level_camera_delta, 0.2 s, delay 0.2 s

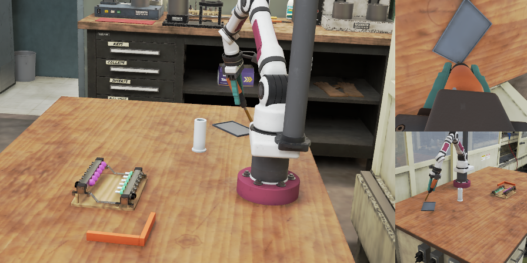R 171 523 1969, 22 95 21, 37 -28 89, 32. Camera 652, 1 31 95, 100 -5 0

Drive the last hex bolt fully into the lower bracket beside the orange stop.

R460524489505484452468
